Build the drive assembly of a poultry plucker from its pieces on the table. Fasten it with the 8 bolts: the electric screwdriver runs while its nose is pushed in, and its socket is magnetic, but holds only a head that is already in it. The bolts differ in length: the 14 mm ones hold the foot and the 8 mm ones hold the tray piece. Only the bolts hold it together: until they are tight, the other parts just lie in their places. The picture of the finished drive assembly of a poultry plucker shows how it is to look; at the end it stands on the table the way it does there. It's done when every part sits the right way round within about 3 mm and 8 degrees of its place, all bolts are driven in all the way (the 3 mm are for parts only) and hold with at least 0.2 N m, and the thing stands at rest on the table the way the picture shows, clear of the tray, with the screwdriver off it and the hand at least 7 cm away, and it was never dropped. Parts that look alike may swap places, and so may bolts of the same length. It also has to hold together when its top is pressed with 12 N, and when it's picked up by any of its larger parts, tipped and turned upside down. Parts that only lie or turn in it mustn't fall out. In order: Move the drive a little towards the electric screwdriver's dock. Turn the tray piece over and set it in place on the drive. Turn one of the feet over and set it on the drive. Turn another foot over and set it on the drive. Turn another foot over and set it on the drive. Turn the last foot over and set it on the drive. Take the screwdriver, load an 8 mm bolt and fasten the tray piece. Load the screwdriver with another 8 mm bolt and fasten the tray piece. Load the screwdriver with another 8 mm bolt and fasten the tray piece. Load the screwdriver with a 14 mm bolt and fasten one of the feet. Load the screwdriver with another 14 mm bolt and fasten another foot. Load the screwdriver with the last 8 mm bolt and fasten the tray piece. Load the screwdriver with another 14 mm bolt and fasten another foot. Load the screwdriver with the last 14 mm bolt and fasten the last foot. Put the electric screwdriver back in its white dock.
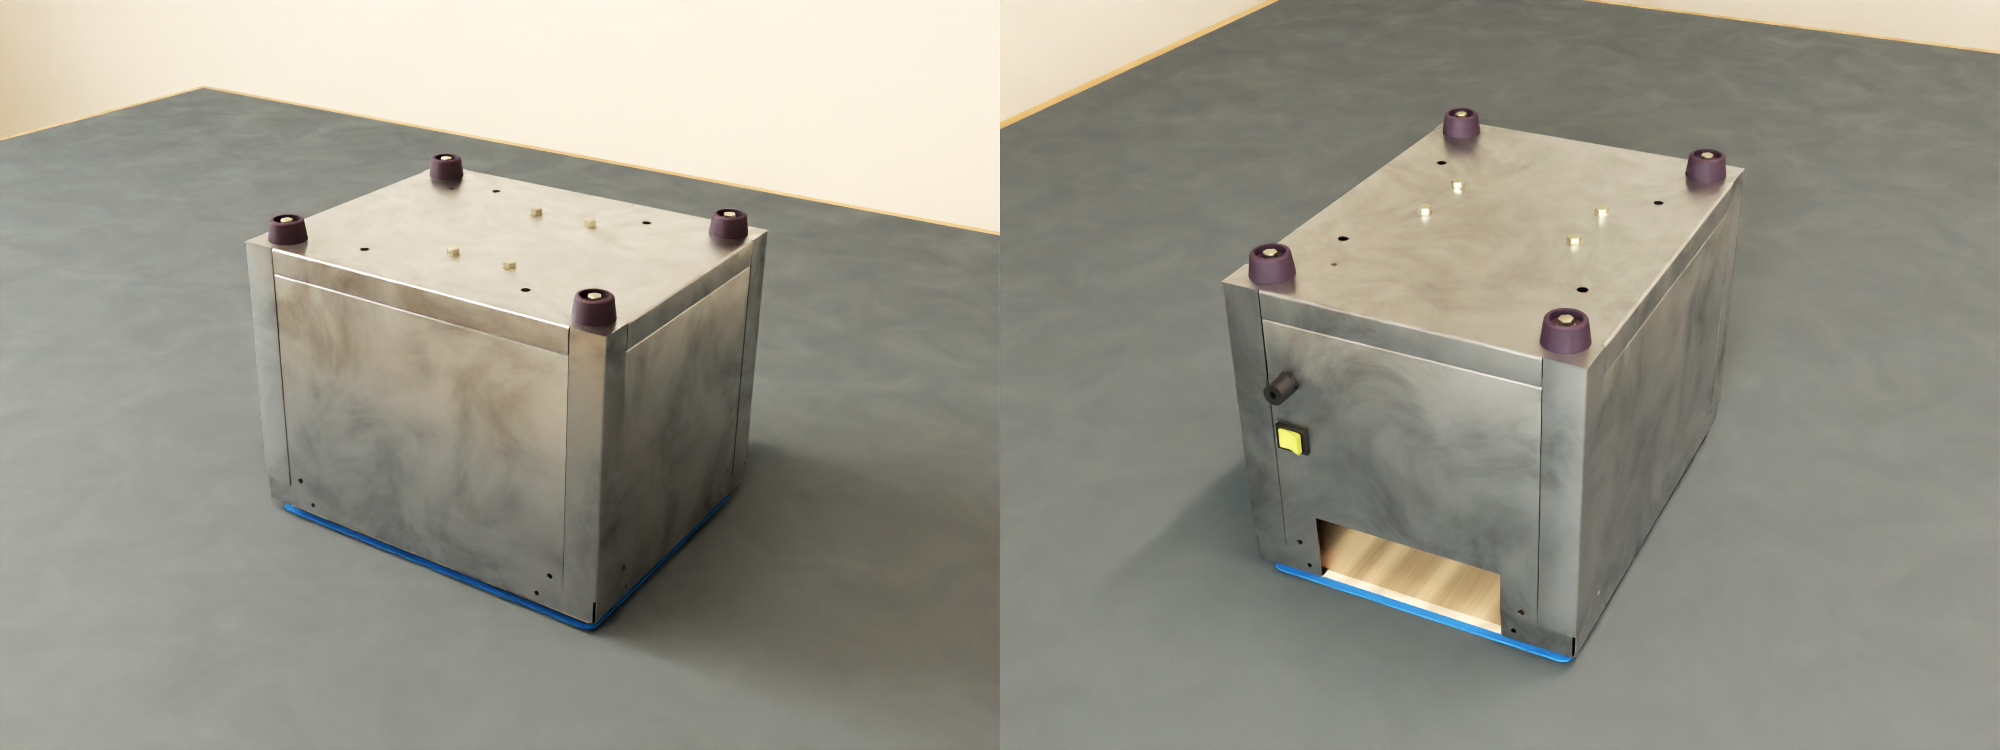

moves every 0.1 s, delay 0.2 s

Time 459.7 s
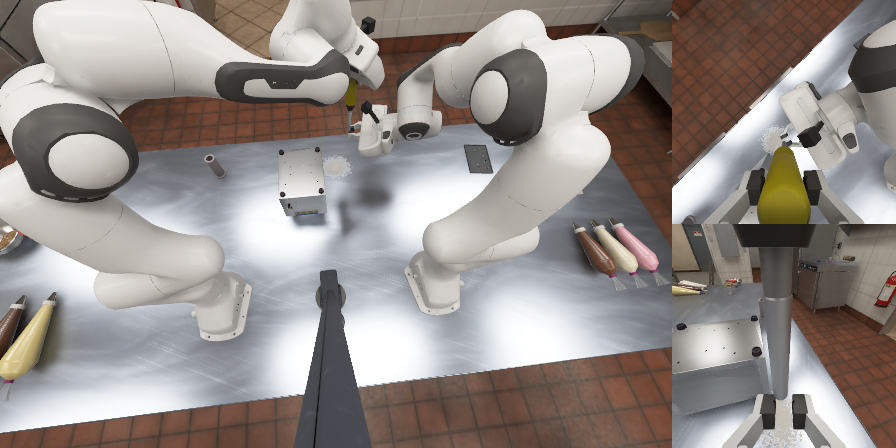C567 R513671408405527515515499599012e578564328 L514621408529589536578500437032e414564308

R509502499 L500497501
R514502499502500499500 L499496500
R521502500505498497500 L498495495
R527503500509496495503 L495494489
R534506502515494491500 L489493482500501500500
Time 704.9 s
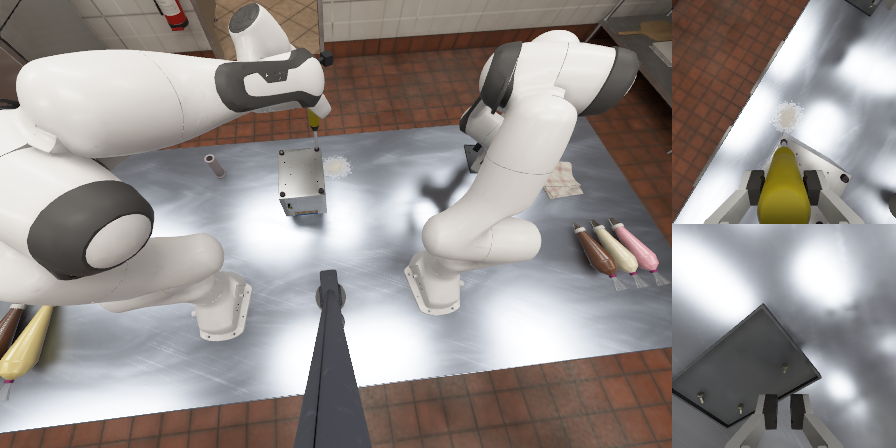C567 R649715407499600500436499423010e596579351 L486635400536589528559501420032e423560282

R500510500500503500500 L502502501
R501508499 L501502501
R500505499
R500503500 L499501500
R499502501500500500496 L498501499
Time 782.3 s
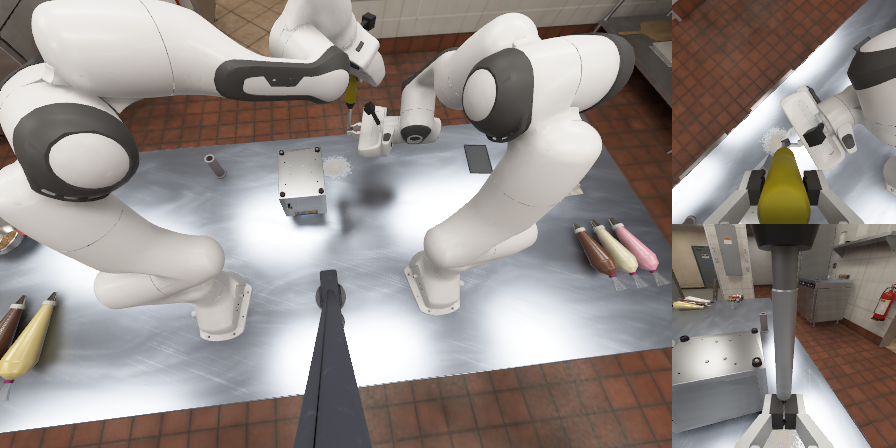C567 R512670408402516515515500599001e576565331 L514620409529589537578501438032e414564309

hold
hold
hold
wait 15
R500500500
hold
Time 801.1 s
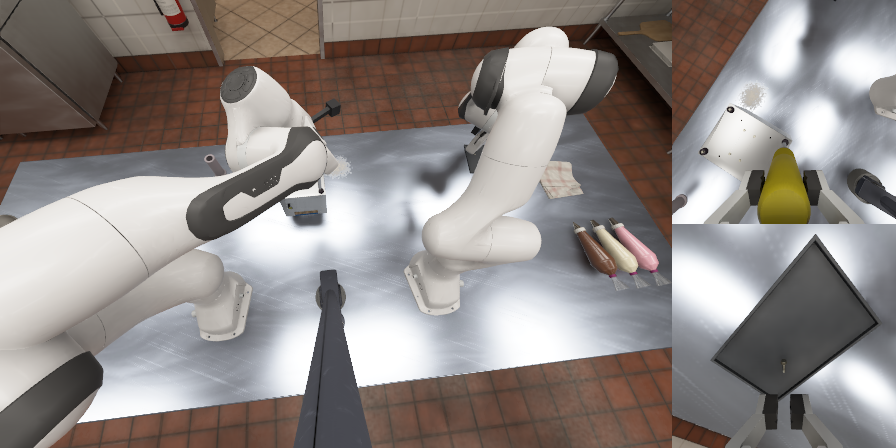C567 R650713425500600500426500432010e596584357 L491633357536589529560501420032e415567242

L502504503
L500501504
L498499503
L496499501
L496500499
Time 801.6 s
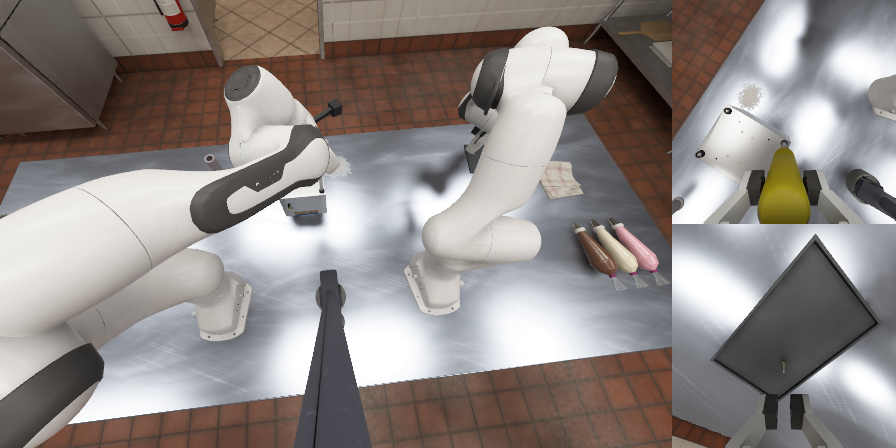C567 R649713425500600500426500432010e596584357 L491635358537589527560500420032e416566244

L498499498
L501499498
L502499498
L501499499
hold
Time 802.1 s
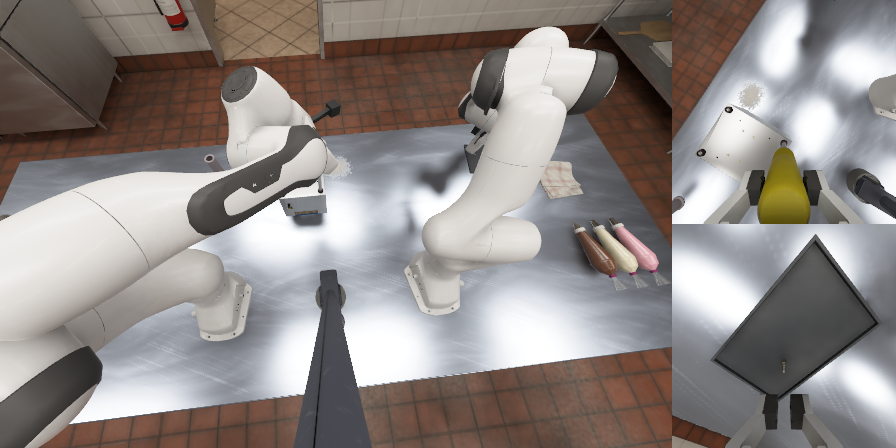C567 R650713425500600500426500432010e596584357 L491635357536589528560500420032e415567243

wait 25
R500501500
R500504500 L500498500
R500508500500499500500
R499513501500498500500 L500498500
R499516502500498500500
R500516501
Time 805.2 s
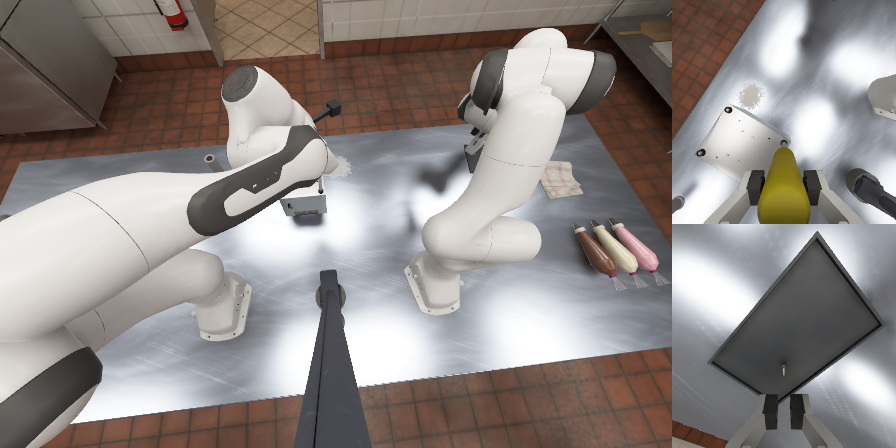C567 R649715425500600500427500432010e597585357 L491634357537589528560500420032e415567243

R501512500 L500500500
R500508500
R500505500 L500501499
R500502500 L501501499
L501502500
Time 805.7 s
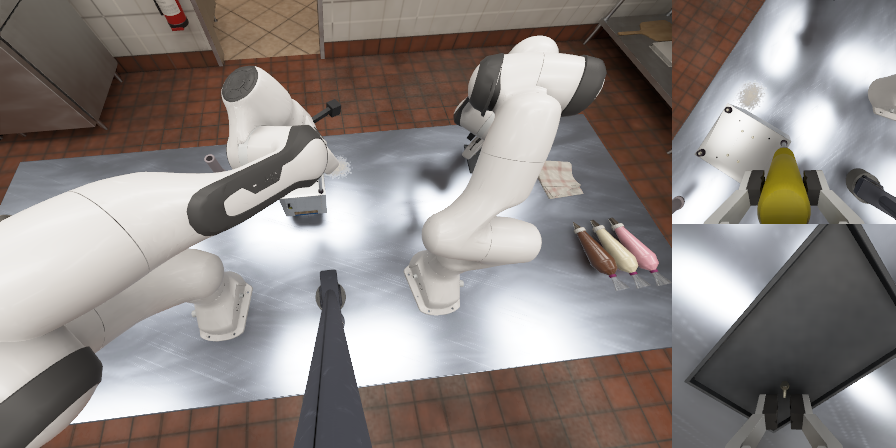C567 R649722425500600500428500431010e598590361 L491634357537589528560500420032e415567243

R499500499
hold
R500500500
R500500500500500500497
hold
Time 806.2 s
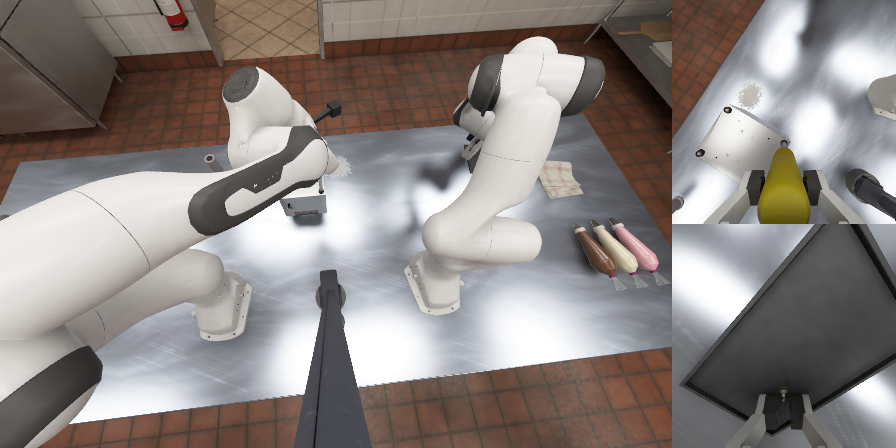C567 R649722425500600500428500431010e598590361 L491635357537589527560500420032e415567243

L499502500
hold
hold
hold
L501501501
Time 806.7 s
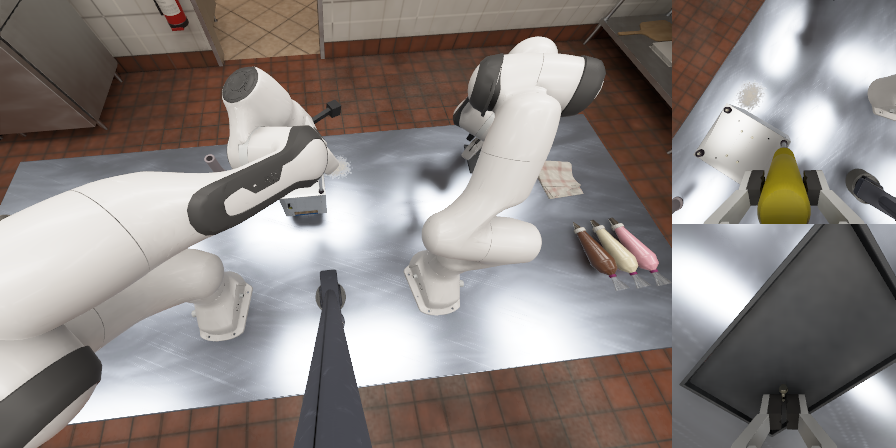C567 R649722425500600500428500431004e598590361 L491635357537589528560500420032e415567243

L500501501
L499502501
R500501500 L497501500
L497501499
R500501501 L498501498e502503495
R501501501 L499501498
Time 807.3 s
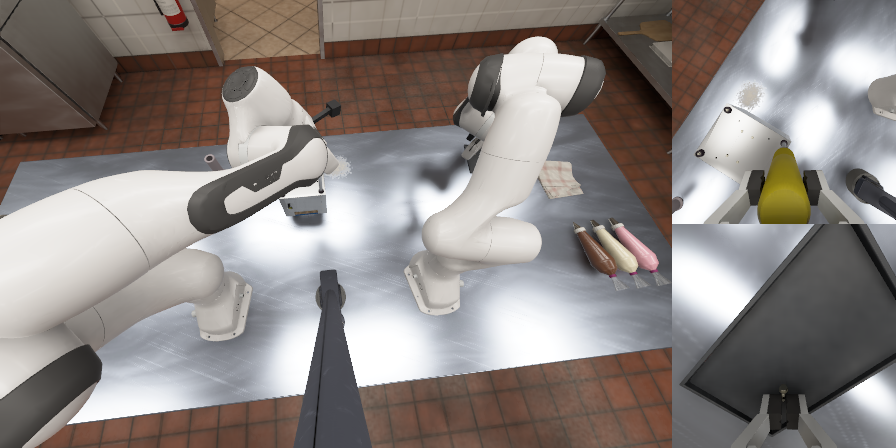C567 R649722425500600500428500431004e598590361 L490635357537589527560500420032e415567243

L501501498
L502501498
L502501499
L502501501
L502501502
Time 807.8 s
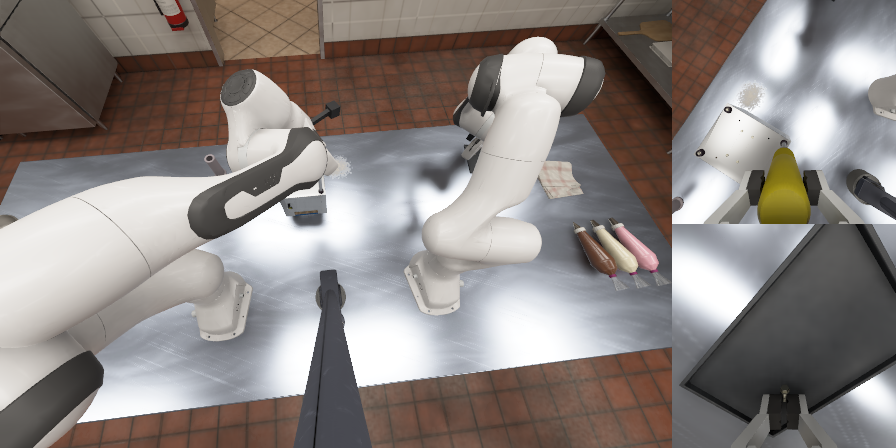C567 R649722425500600500428500431004e598590361 L491635357537589529560501420032e416567242

R500501499 L501501502
L499502503
L497502502
L497501501
L498501499
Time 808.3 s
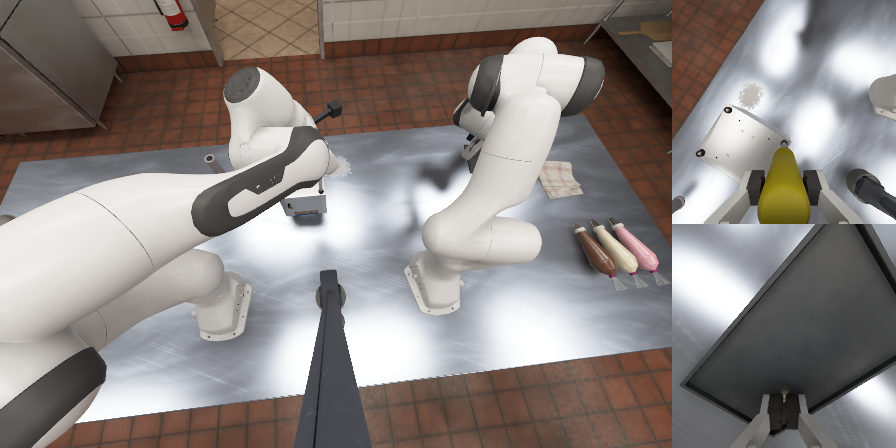C567 R649722425500600500428500431004e598590361 L491635357536589527560500420032e416567243

L499501499
L500501498
L501501499
L501501500
hold
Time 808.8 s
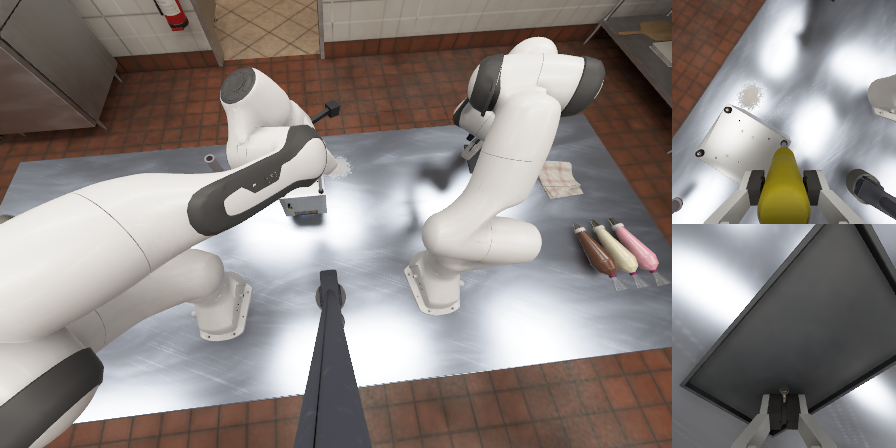C567 R649722425500600500428500431004e598590361 L490635357537588528560500420032e416567242

L500503500
L500504500
L500505500
L500505500
L500505500
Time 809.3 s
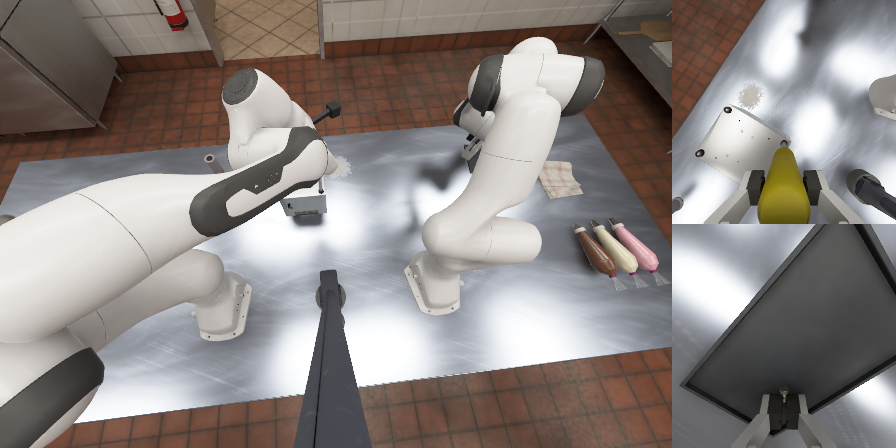C567 R649722425500600500428500431004e598590361 L491635357537589528560500420032e416567243

hold
L500504500
hold
L500504500
hold
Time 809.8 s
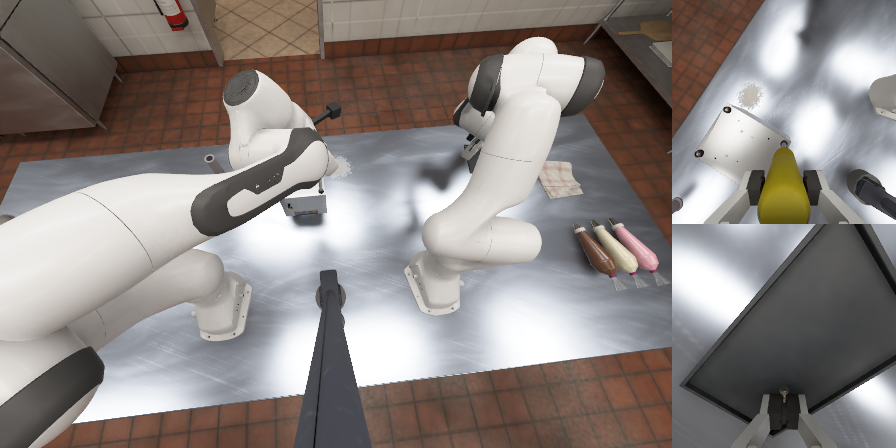C567 R649722425500600500428500431004e598590361 L491636357537589528560500420032e416567243

L500504500
hold
L500504500
hold
L500504500
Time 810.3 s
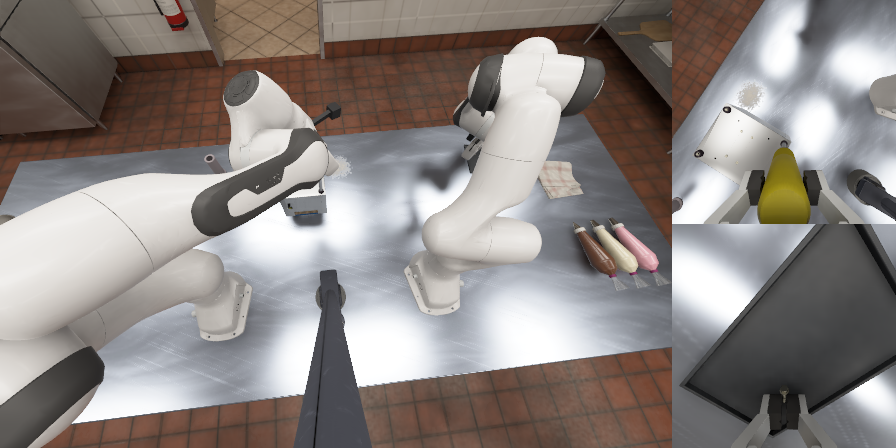C567 R649722425500600500428500431004e598590361 L491636357537589528560500420032e416567243

hold
hold
L500504500
hold
hold
